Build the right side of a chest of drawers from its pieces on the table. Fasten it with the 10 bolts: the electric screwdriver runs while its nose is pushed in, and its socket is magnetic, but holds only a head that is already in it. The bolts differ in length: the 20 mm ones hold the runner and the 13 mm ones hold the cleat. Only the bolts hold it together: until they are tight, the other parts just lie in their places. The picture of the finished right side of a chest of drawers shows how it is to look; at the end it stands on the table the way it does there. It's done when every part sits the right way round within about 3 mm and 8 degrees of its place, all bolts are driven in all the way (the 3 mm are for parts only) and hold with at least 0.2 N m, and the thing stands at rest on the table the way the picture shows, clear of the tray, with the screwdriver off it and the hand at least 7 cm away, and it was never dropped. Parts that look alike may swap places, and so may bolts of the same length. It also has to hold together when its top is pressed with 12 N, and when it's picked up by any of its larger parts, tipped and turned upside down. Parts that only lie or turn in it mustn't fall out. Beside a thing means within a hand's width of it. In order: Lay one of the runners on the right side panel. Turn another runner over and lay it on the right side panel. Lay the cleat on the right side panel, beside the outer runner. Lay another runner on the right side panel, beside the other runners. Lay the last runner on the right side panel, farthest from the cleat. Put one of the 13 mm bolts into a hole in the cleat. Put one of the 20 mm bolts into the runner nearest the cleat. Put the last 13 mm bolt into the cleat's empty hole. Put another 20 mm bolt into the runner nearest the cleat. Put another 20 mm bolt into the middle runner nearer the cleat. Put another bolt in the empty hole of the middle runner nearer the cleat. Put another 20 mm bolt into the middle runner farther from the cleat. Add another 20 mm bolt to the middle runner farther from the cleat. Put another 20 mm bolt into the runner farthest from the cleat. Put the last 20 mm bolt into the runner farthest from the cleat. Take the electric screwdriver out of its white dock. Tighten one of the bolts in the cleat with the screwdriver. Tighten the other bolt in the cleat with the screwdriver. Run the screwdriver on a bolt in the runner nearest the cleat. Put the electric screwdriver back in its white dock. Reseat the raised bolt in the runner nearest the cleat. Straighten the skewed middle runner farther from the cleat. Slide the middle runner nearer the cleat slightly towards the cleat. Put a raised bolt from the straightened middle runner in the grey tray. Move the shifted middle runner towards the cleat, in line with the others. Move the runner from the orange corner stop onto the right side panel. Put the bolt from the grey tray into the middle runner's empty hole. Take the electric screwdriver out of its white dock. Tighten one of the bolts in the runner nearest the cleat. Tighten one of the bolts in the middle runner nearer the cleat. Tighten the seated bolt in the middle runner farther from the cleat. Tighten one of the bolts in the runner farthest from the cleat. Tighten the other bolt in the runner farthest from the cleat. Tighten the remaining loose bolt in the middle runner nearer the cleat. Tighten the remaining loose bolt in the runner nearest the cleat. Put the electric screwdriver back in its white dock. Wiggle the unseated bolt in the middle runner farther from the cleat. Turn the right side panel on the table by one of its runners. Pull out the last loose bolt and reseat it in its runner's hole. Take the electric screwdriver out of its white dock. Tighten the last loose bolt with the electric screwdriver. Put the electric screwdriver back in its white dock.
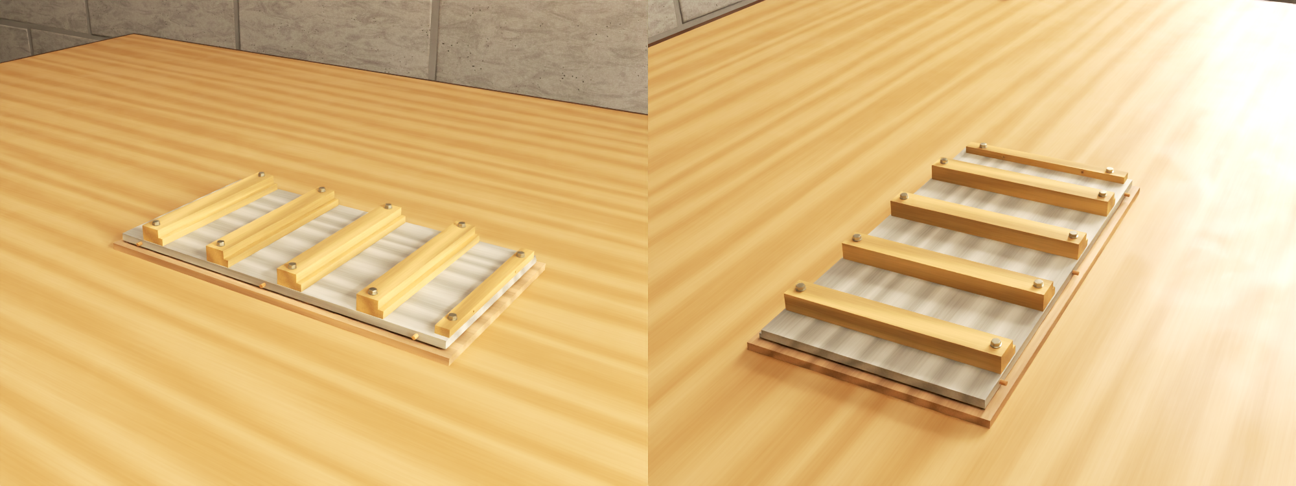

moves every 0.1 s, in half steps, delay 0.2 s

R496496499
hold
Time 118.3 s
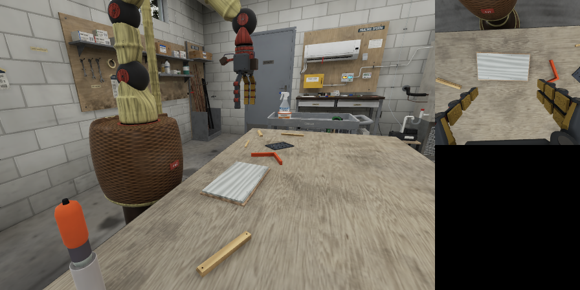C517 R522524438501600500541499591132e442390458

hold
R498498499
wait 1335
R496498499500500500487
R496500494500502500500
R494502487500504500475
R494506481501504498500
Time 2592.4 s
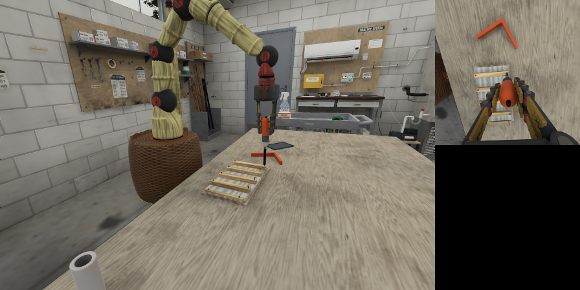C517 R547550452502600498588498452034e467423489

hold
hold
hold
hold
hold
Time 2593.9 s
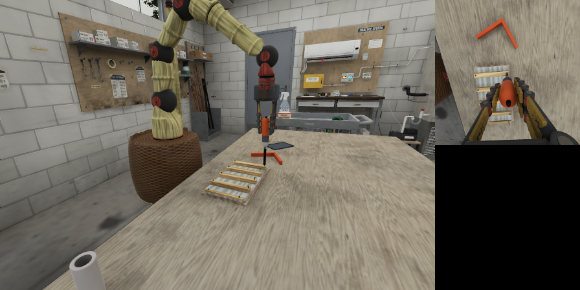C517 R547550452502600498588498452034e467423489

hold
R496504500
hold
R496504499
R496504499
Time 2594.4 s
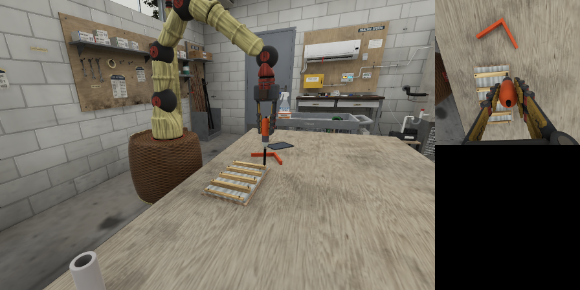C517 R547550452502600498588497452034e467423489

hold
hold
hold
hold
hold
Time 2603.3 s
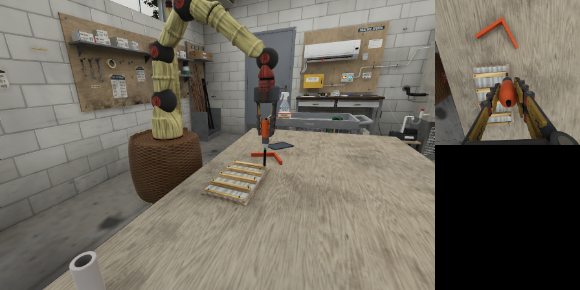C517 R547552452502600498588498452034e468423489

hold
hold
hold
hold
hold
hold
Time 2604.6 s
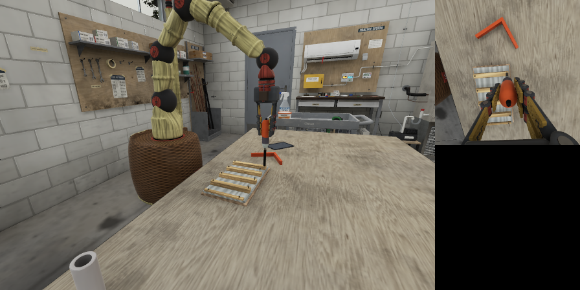C517 R547552452502600498588498452034e468423489

hold
hold
hold
hold
hold
hold
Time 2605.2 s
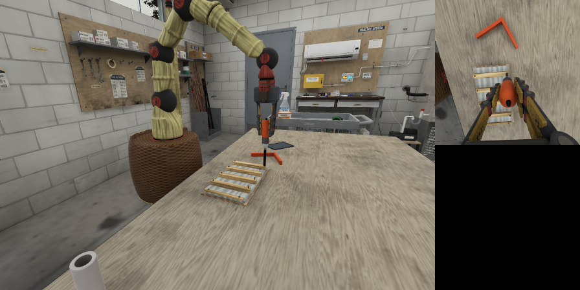C517 R547552452502600498588498452034e468423489

hold
hold
hold
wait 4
R496502499
R496500499
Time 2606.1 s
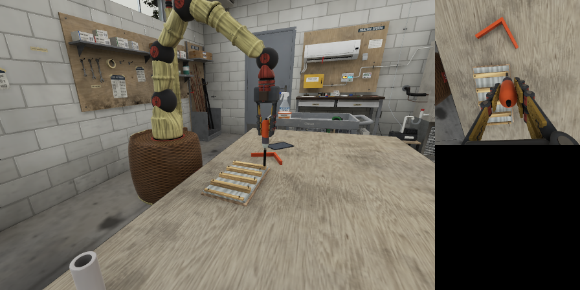C517 R547552452502600498588498452034e468423489

R492496499500500496500
R483494500501500487500
R471494497500500478500
R463496497502500473500
R458498497500500472500
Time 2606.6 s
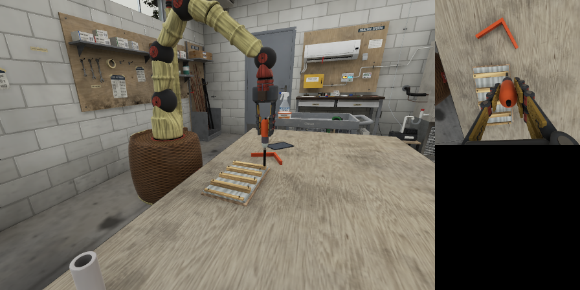C517 R546551452505600499588495452034e465422489

R458500499500500472500
R460500500500500477500
R464500499501502481500
R471498497499502487500
R482494497498500493500
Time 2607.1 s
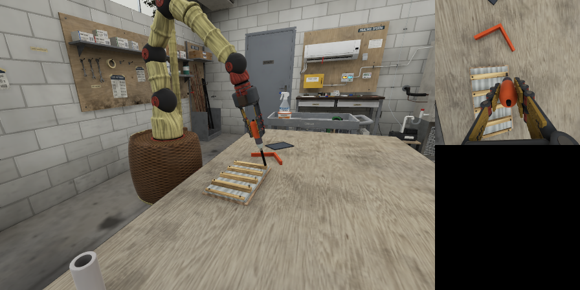C517 R536552451532595500583472452034e447419495

R492488499
R496482499499500502500
R499476491499500508500
R501470481499500513500
R500470460500500517500
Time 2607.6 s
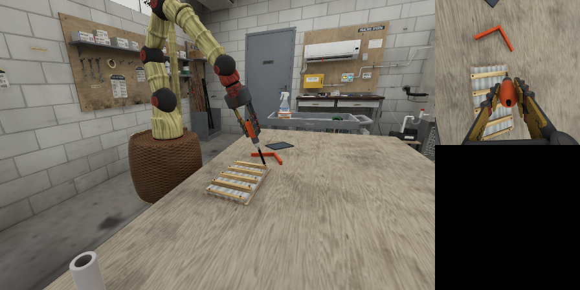C517 R533551451538592500581466452034e442419497

R494480438500500522500
R491488422500500523500
R490492415497500525500
R489492417497500525500
R487492422498500523500
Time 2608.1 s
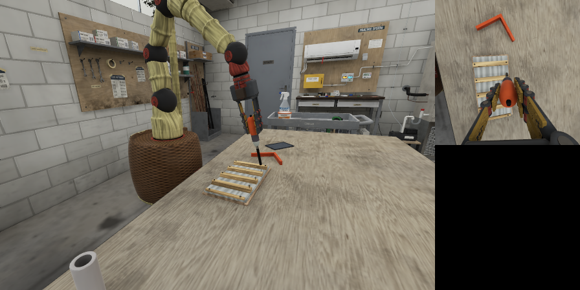C517 R532546439522598500586481452034e449418491

R491494434497500518500
R493502450497500514500
R495504473498500510500
R495506490
R496502499
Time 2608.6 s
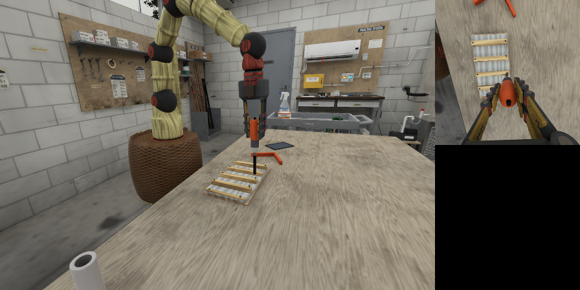C517 R530546420503600499588496452034e460422479

hold
hold
hold
hold
hold
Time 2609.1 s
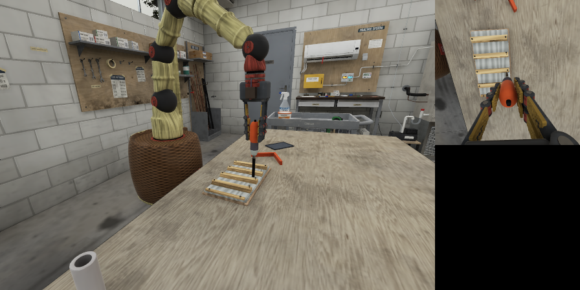C517 R530547418501600498588498452034e462423478

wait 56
R501496503
R502496505
R505496508
R506496511501500498500
R506498511
R503500508
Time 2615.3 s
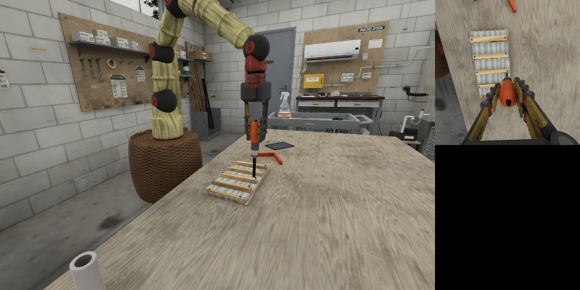C517 R531547419501600498588498452034e462423478

R500500504
R499500502
hold
R497496501
hold
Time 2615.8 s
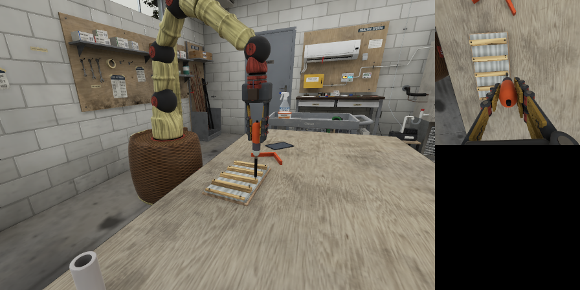C517 R532548421502600499588498452034e463423478

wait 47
R499496502
R499498502
hold
R498498499
hold
hold
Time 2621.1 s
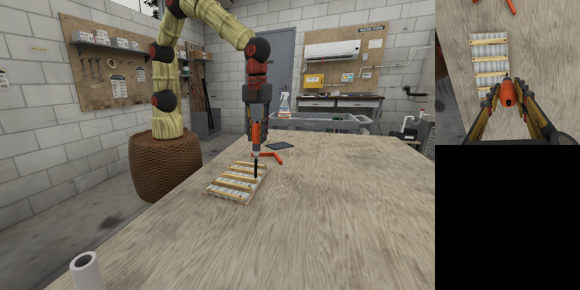C517 R532549421502600499588498452034e463424478

hold
hold
hold
hold
hold
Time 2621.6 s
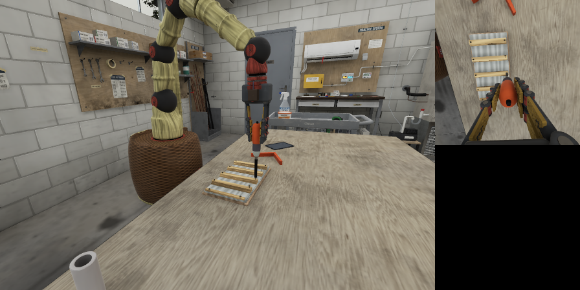C517 R532549420502600499588498452034e463424478

hold
hold
hold
hold
hold
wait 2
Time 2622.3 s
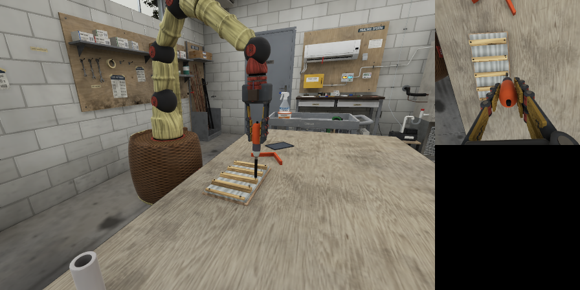C517 R532549420502600499588498452034e463424478

hold
hold
hold
hold
hold
hold
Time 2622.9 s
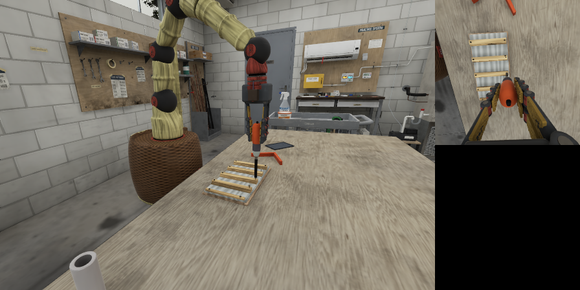C517 R532549420502600499588498452034e463424478

hold
hold
hold
hold
hold
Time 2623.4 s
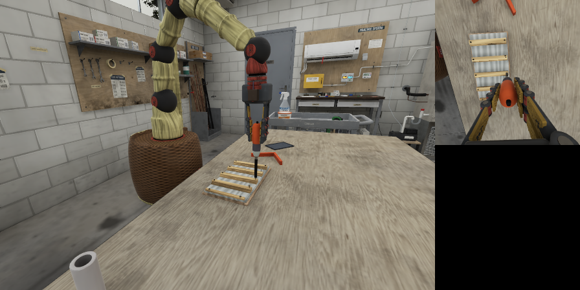C517 R532549420502600499588498452034e463424478

hold
hold
hold
hold
hold
hold
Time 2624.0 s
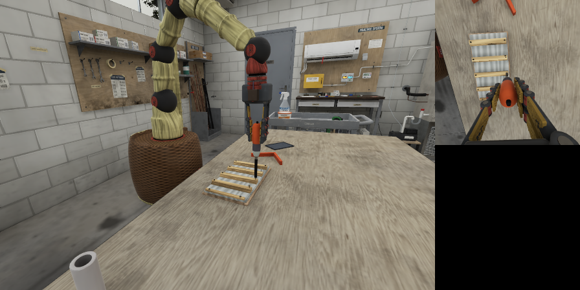C517 R532549420502600499588498452034e463424478

hold
hold
hold
hold
hold
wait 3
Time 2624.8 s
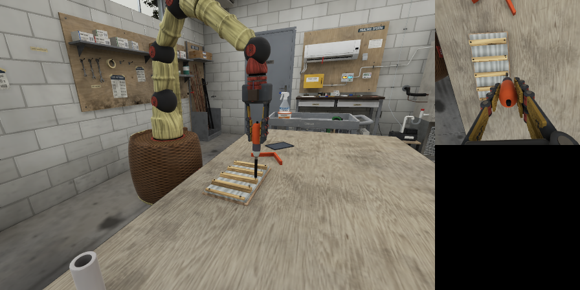C517 R532549420502600499588498452034e463424478

hold
hold
hold
hold
hold
hold
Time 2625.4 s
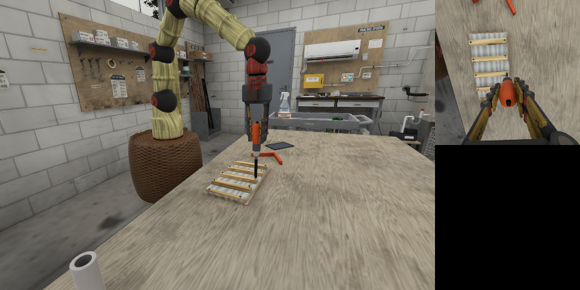C517 R532549420502600499588498452034e463424478

hold
hold
hold
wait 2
R497498501
R497500501
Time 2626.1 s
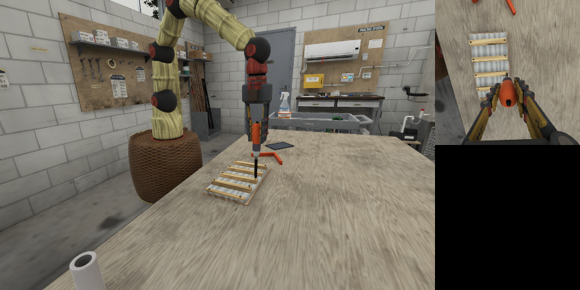C517 R532549420502600499588498452034e463424478

hold
R499502502
hold
hold
R497502501
R497504503
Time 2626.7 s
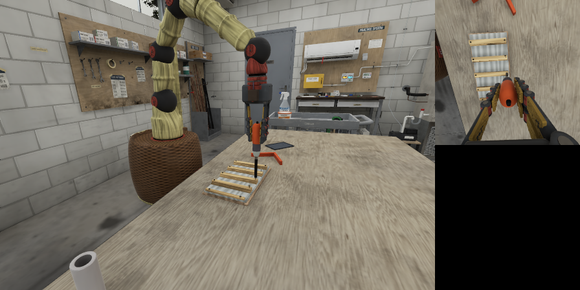C517 R532549421502600499588498452034e463424478

hold
R497504501
hold
hold
R497504503
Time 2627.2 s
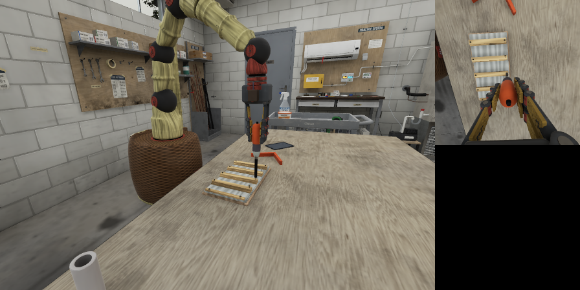C517 R532549421502600499588497452034e463424478

hold
hold
R496502500
hold
hold
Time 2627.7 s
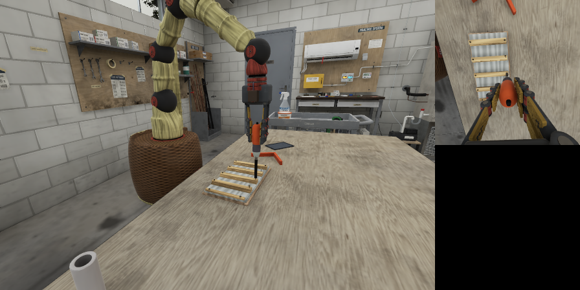C517 R532550421502600499588498452034e463424478

hold
hold
hold
hold
hold
hold
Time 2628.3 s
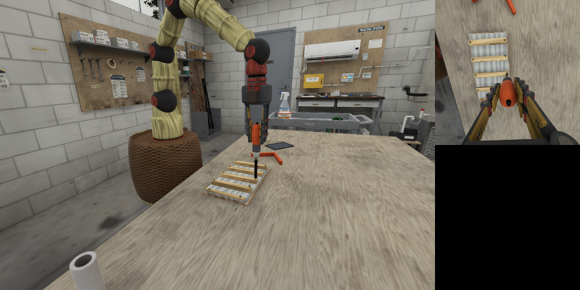C517 R532550421502600499588497452034e463424478

hold
hold
hold
hold
hold
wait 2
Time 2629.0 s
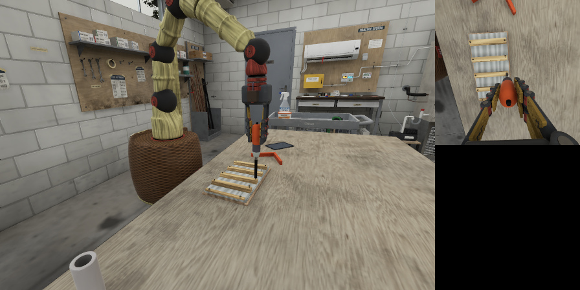C517 R532550421502600499588497452034e463424478

hold
hold
hold
hold
hold
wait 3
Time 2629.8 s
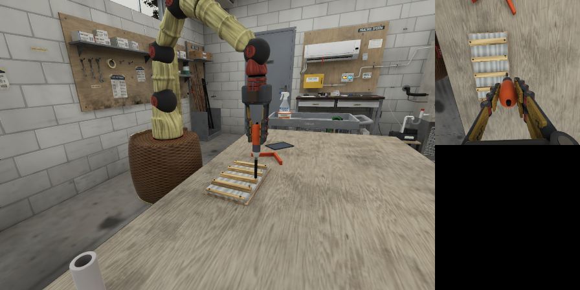C517 R532550421502600499588497452034e463424478

hold
hold
hold
hold
hold
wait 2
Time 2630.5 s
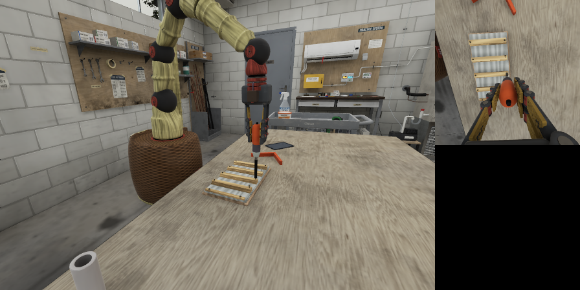C517 R532550421502600499588497452034e463424478

hold
hold
hold
hold
hold
hold
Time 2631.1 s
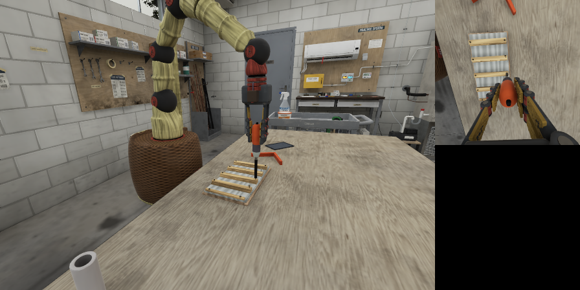C517 R532550421502600499588497452034e463424478

hold
hold
hold
hold
hold
hold
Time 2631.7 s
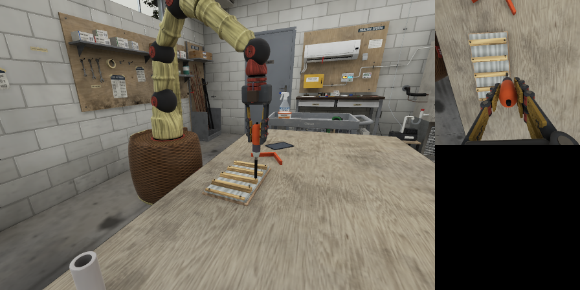C517 R532550421502600499588497452034e463424478

hold
hold
hold
R497504501
hold
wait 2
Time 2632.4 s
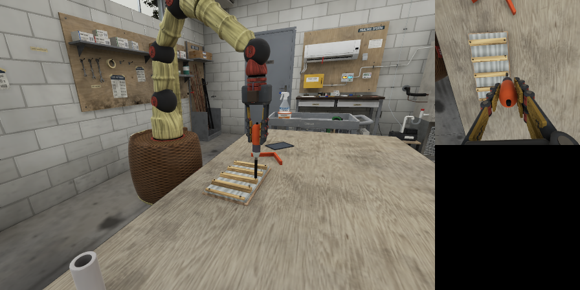C517 R532550421502600499588498452034e463424478

R497504503
hold
hold
hold
R497504501
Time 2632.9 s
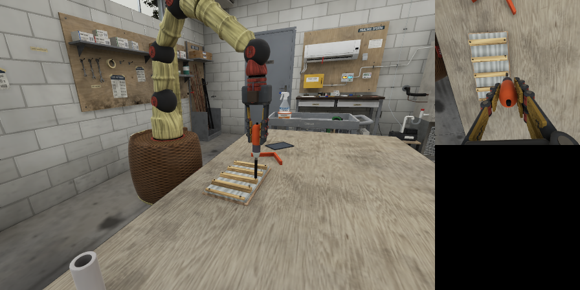C517 R532550421502600499588497452034e463424478

hold
R497506501
hold
hold
hold
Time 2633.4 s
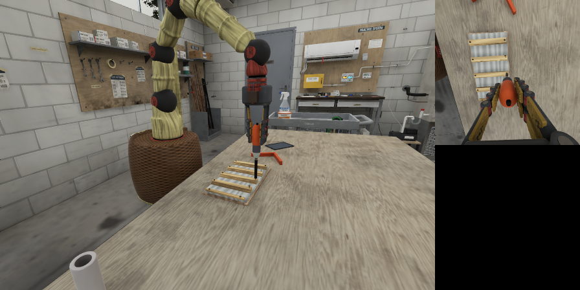C517 R532550421502600499588498452034e463424477

hold
hold
R497506503
hold
hold
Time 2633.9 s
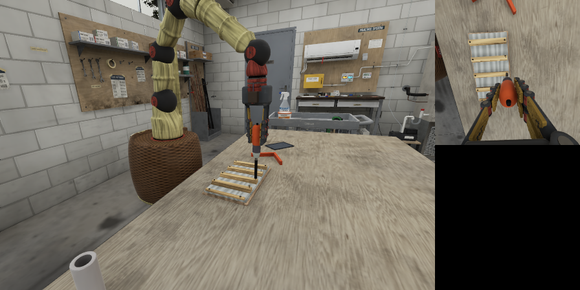C517 R532550421502600499588498452034e464424477

hold
R497506501
hold
hold
hold
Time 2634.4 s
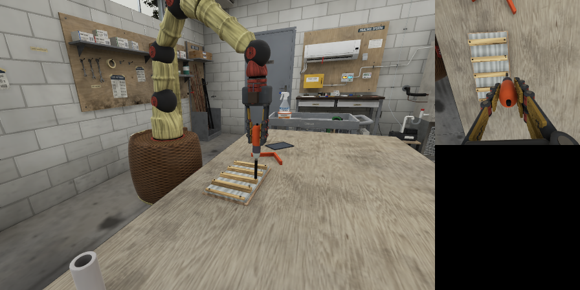C517 R532551421502600499588498452034e464424477

hold
hold
hold
R497506501
hold
